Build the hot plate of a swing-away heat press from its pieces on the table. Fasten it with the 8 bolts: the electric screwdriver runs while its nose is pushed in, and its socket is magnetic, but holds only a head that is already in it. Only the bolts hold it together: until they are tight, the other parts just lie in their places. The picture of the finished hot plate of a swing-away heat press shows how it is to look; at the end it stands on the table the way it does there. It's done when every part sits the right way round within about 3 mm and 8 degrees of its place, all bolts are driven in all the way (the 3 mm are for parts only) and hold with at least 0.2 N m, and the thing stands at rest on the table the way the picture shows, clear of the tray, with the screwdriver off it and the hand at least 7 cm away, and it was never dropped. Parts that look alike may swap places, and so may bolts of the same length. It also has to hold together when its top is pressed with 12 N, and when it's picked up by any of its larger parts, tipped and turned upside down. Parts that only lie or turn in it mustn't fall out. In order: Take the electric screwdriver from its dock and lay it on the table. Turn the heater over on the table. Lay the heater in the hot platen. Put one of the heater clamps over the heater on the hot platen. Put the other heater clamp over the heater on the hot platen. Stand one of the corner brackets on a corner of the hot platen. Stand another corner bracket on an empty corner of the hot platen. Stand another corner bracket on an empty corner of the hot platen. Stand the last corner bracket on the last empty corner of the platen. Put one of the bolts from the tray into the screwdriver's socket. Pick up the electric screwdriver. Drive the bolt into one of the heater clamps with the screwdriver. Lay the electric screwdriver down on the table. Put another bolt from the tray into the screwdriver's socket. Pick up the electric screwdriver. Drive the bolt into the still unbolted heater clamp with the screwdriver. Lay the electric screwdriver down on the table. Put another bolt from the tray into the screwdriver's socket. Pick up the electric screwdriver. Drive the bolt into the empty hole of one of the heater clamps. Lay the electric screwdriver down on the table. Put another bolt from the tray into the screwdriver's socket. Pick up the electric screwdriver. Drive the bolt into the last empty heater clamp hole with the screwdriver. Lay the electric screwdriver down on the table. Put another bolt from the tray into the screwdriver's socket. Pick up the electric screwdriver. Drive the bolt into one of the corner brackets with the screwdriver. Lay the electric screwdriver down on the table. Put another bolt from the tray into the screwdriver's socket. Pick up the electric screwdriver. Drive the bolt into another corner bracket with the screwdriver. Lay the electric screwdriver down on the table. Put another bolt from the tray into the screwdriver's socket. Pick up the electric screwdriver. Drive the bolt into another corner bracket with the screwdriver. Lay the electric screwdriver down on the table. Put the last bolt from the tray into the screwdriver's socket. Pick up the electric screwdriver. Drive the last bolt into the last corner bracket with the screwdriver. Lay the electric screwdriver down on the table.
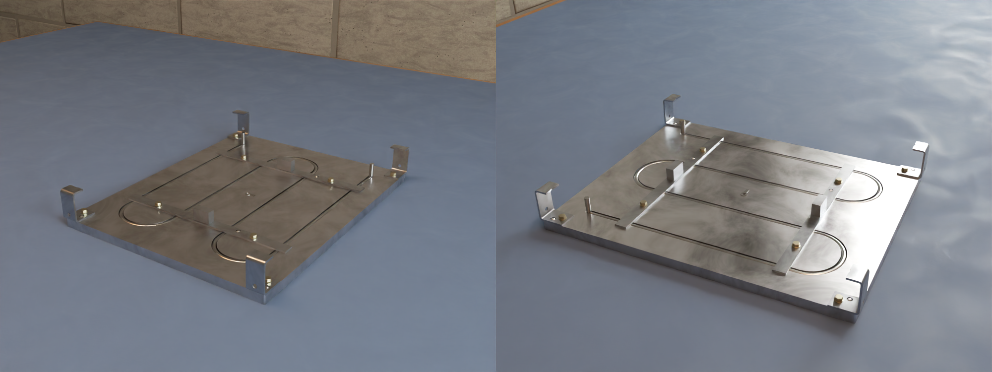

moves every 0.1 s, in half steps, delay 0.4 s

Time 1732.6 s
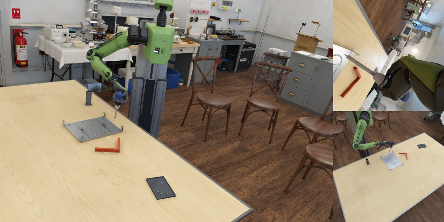C524 R454677659489526404599514492026t517528624i524569625m507569625r490543556e395642764

hold
hold
hold
hold
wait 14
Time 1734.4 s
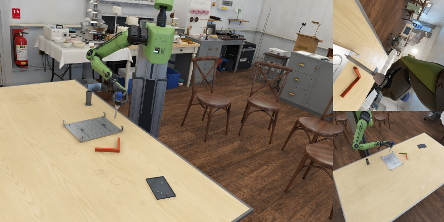C524 R454677659489526404599514492026t517528624i524569625m507569625r490543556e395642764

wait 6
Rt500525491
hold
hold
hold
Rt501525491
hold
hold
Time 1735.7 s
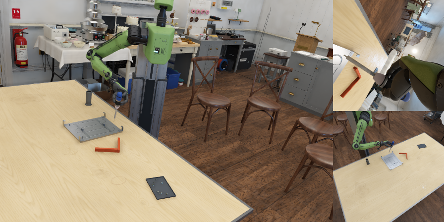C524 R454677659489526404599514492026t516528624i524569625m507569625r490543556e395642764

R500498500500498500500
R493500493496490497500
R485504483493482495500
R473508479491474492500
R463510479491470490500t502525491
R456510484491474490500
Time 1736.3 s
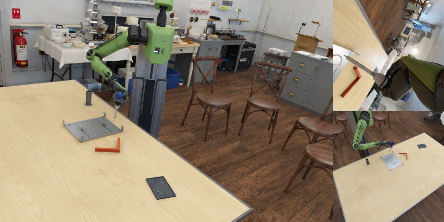C524 R454677659489526404599514493026t516528624i524569625m507569625r490543556e395642763

R459510489493484495500
R482508489494504499500
R507508485495524503500
R519510485495534505500
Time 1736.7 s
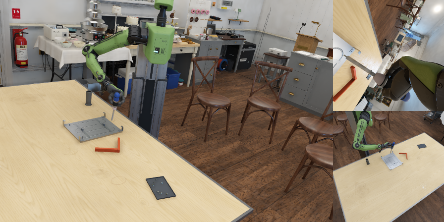C524 R450679656507521402599509509026t516528624i524569625m507569625r490543556e388634756

R517512485497536508500
R510516488499532506500
R508518489499526504500
R508516491497518504500
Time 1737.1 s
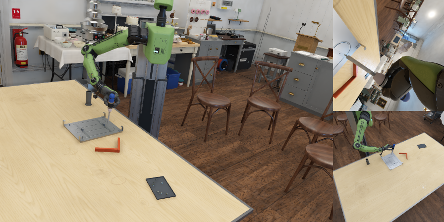C524 R445681653506517402599507508026t516528624i524569625m507569625r490543556e390636756

R510512491498512502500
R507504495500506500500
hold
R502498500
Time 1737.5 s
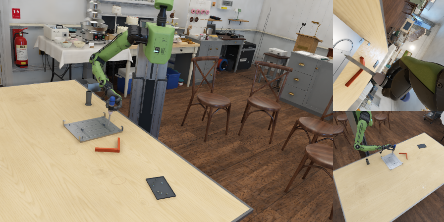C524 R446684650483515403598511485026t516528624i524569625m507569625r490543556e402650763

hold
hold
hold
hold
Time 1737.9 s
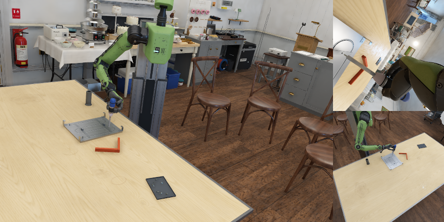C524 R447685649477514404597512479026t516528624i524569625m507569625r490543556e408655765

hold
hold
hold
hold
hold
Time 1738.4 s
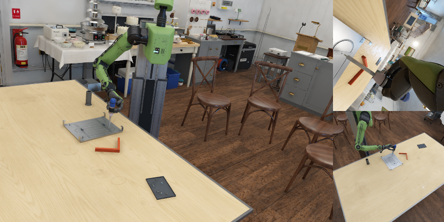C524 R447685649478514404597512479026t516528624i524569625m507569625r490543556e407655765

hold
hold
hold
hold
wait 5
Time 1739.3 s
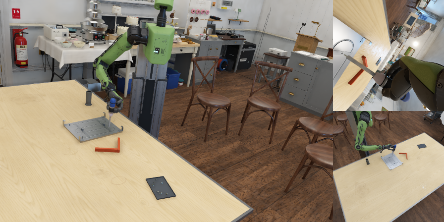C524 R447685649478514404597512479026t516528624i524569625m507569625r490543556e407655765

hold
hold
hold
hold
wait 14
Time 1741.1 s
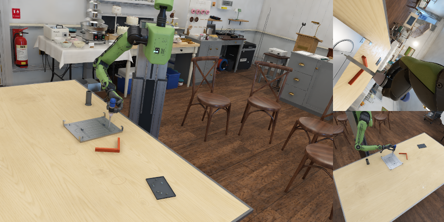C524 R447685649478514404597512479026t516528624i524569625m507569625r490543556e407655765

hold
Rm499488495
hold
R500500500
R498502500
R498504498498502498500
R498506498
R500506500
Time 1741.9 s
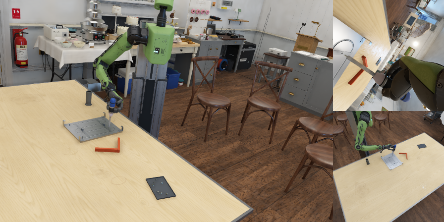C524 R447685649478514404597512479026t516528624i524569625m506569624r490543556e407655765

R502504500500502500500m500489496
R502504500
R502502500500502500500t501525491
hold
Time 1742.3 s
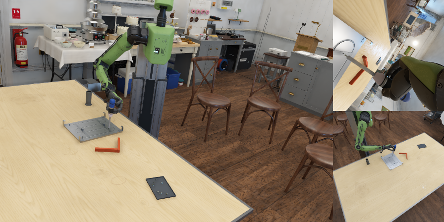C524 R447687649477514404597511479026t517528624i524569625m506569624r490543556e408656765

hold
hold
hold
hold
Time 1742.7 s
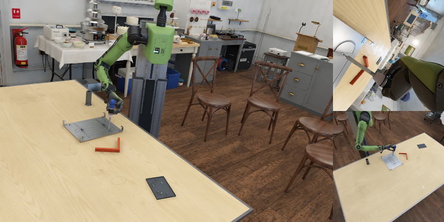C524 R447687649476514404597511477026t516528624i524569625m507569625r490543556e410657765

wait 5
R500498500
R500494500500498500500
hold
R500492500
R500492500500498500500
R500492500
hold
hold
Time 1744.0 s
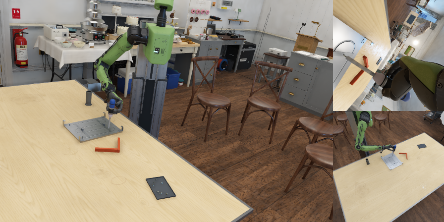C524 R447687649477514404597511478026t516528624i524569625m507569625r490543556e409657765

hold
hold
hold
hold
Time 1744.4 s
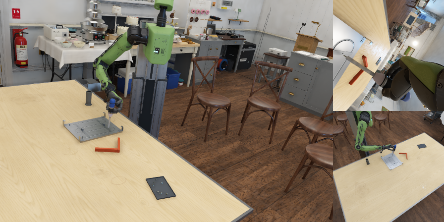C524 R447686648478514404597511479026t516528624i524569625m507569625r490543556e407656764

hold
hold
Rt502526490
hold
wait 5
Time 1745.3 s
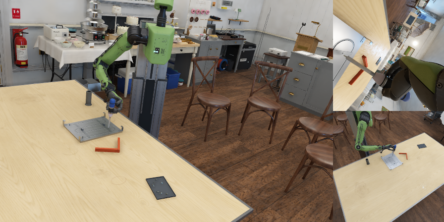C524 R447686648478514404597511479026t516528624i524569625m507569625r490543556e407656764

hold
hold
hold
hold
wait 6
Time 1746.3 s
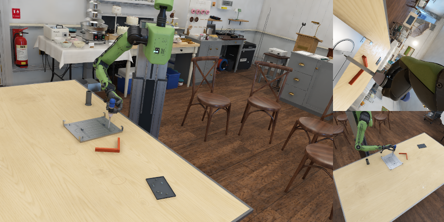C524 R447686648478514404597511479026t516528623i524569625m507569625r490543556e407656764

hold
hold
hold
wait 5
R500498502500500498500
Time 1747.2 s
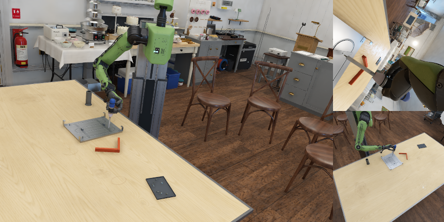C524 R447686648478514404597511479026t516528623i524569625m507569625r490543556e407656764

R500500502
R502502502500502500500
R502504502
R502504500500502500500
R500504500500502500500
R500504500500502500500
hold
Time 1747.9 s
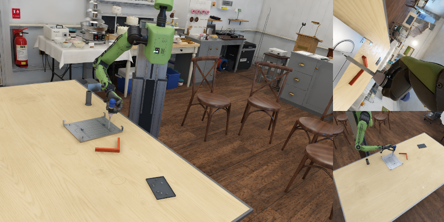C524 R447686649477515404597510479026t516528623i524569625m507569625r490543556e407656764

hold
hold
hold
hold
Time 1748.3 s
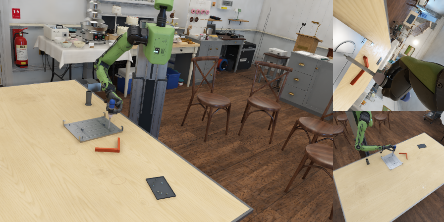C524 R447688649476515404597511478026t516528623i524569625m507569625r490543556e409657765

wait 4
R502500502
R502502502500502500500
hold
hold
R500498500
hold
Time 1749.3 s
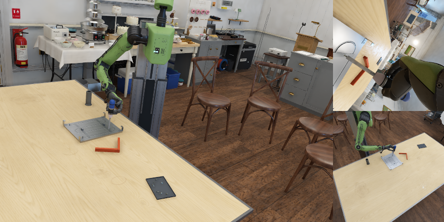C524 R447688649476515404597510477026t517528623i524569625m507569625r490543556e409657765

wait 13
R498500502498498498500
R497500504496496497500
R497498506496494497500
R499498506496494497500
R499500506496496497500
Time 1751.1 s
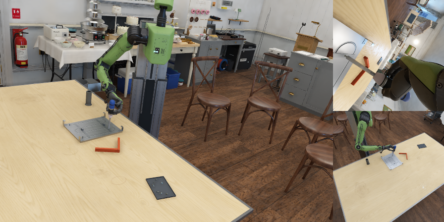C524 R447688649476515404597510477026t516528623i524569625m507569625r490543556e410657765

R499500506496496499500
R499498506496496499500
R499498506496496499500
R499498504496496497500
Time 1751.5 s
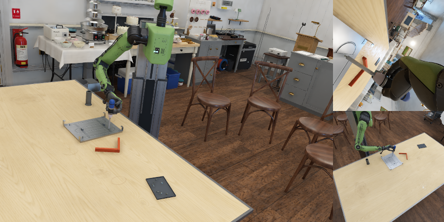C524 R446688650480513403598508481026t516528623i524569625m507569625r490543556e408656765

R499500504496496497500
R499500504496496499500
R499500504496496499500
R499498504496496497500
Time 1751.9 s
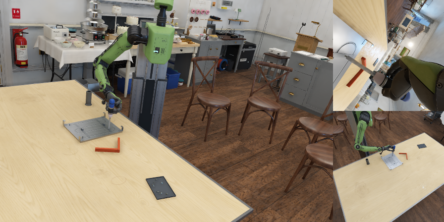C524 R446688651483511402598507484026t517528623i524569625m507569625r490543556e407654766

R499498504496496497500
R499498504496496499500
R498498502496496499500
R498500502496496499500
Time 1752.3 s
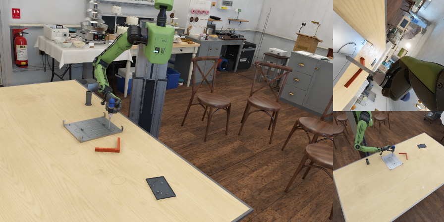C524 R446688652486508401599505486026t516528623i524569625m507569625r490543556e406654766

R498500502496496499500
hold
hold
hold
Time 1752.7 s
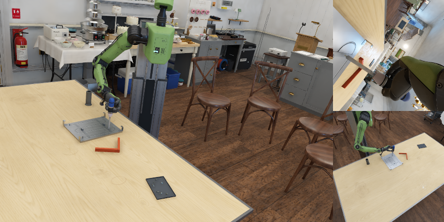C524 R445688652489506401599504489026t517528623i524569625m507569625r490543556e406653766

R502500500500502500500
hold
R502500500
hold
R500500500
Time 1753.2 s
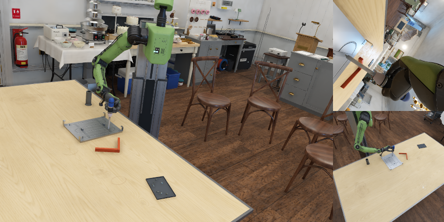C524 R445688652490504401599503490026t517528623i524569625m507569625r490543556e405653765

hold
hold
hold
hold
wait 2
